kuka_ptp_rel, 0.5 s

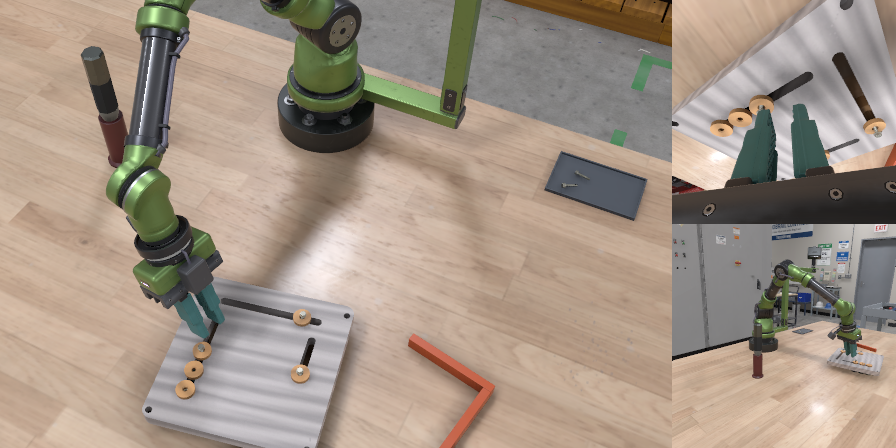R joints 24 42 35 89 -20 57 -86, 493 71 83, 8 33 -94, -97 24 0, 18. Camera 917 466 957, -57 -28 -77, -44 90 1

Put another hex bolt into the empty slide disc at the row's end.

PTP_REL {A1 0.51, A2 -5.26, A3 5.92, A4 8.37, A5 -2.79, A6 3.37, A7 -11.88}
